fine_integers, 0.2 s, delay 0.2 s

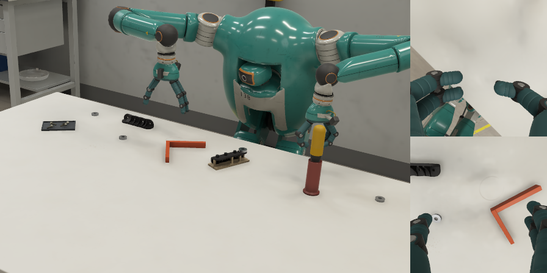R 435 -219 128, 0 0 -100, 0 100 0, 126, tips 0 -75 146, 12 74 147, -12 74 147. L 392 283 72, 3 -6 -100, 74 -67 6, 38, tips 0 28 130, 12 -27 130, -12 -27 131. Base. Camera 2035 654 772, -84 -38 -38, -43 90 5
43544,-21872,12774,-20,31400,-4,12610,0,-7490,14558,1151,7364,14673,-1152,7365,14673,39167,28323,7213,28131,12492,-8,3764,0,2775,12957,1152,-2719,13049,-1151,-2679,13084,0,0,0

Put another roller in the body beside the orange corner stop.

43545,-21871,12777,-10,31387,-18,12610,0,-7487,14560,1152,7361,14675,-1151,7361,14675,39276,36018,7269,23651,20042,-27,3774,0,2765,12977,1151,-2687,13108,-1151,-2667,13098,1,-1,0
